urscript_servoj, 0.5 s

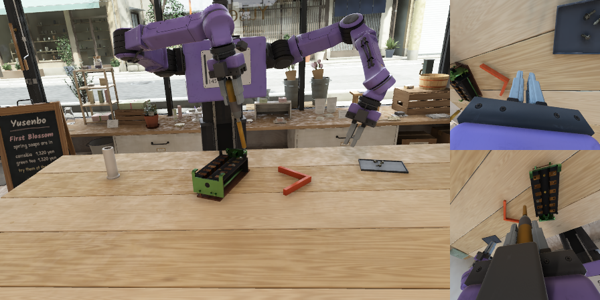R joints 108 24 86 81 -33 -108 128, 534 -42 297, -4 17 -98, -60 -79 -11, 30. L joints 132 59 21 95 -26 -68 -18, 486 356 110, -4 -36 -93, 65 70 -29, 12. Torso joints 724. Base. Camera 1412 -186 475, -93 12 -35, 14 99 -6
servoj([1.8788, 0.4227, 1.4988, 1.4066, -0.5796, -1.8854, 2.2280]) # right
rq_move(174) # right
servoj([2.3104, 1.0357, 0.3712, 1.6534, -0.4608, -1.1873, -0.3109]) # left
rq_move(223) # left
set_torso([0.724])
set_base([0.000, 0.000, 0.0000])

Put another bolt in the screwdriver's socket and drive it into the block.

servoj([1.8962, 0.4452, 1.4759, 1.4466, -0.6079, -1.9718, 2.1624]) # right
rq_move(255) # right
servoj([2.2894, 1.1228, 0.4223, 1.6569, -0.6892, -1.2470, -0.8653]) # left
set_torso([0.723])
set_base([0.000, 0.000, -0.0002])
